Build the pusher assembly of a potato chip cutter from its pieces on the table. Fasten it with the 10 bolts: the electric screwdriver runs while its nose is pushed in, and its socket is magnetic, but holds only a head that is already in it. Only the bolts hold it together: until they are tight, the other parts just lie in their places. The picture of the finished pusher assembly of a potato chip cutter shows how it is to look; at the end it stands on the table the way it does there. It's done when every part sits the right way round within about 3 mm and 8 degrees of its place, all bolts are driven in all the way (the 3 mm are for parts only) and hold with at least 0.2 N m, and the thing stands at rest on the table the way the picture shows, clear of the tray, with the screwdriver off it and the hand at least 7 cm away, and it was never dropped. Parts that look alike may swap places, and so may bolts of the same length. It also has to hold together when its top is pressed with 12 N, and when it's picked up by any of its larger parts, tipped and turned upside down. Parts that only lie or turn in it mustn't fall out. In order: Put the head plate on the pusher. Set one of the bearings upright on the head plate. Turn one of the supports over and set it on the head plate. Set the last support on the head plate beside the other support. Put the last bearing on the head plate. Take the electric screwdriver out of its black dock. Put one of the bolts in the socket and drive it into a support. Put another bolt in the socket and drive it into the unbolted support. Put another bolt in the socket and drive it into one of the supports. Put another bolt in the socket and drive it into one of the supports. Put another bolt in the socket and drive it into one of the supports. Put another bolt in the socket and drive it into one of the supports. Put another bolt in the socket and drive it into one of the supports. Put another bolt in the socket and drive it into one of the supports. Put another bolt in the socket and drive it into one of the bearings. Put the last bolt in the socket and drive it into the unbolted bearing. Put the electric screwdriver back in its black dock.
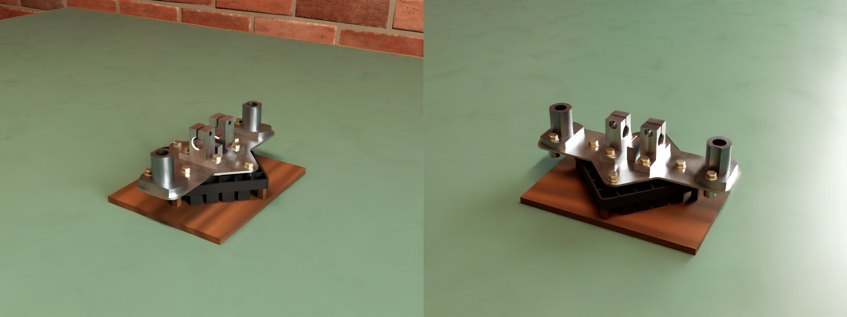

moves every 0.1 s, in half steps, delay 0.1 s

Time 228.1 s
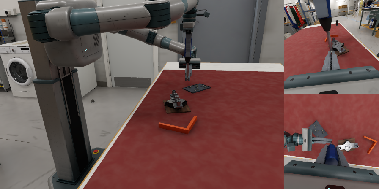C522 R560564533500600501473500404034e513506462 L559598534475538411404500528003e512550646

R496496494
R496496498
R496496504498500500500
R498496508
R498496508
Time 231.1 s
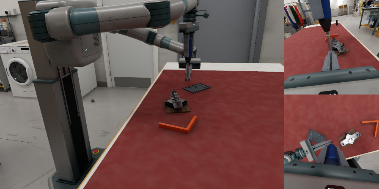C522 R560565533500600500444500417034e513505462 L559598534475539411404500527003e512550646

R498496500500470500500
hold
hold
hold
hold
hold
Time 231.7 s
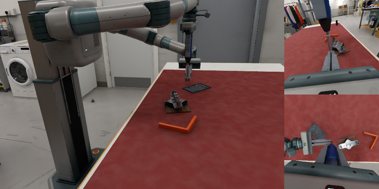C522 R560564533499600500461499408034e513505463 L559598534475539411404500528003e512550646

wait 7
R496496498502488498500
R496494498502476498500
R496494496502476500500
R496494494500486500500
R496496494
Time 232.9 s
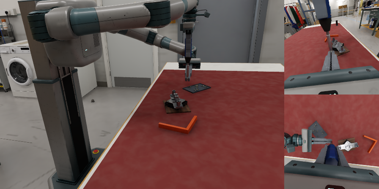C522 R560564533500600501472501404034e513505462 L559598533475538411404500528003e512550646

R494496494
R496496498
R498496504
R498496508
R500496508
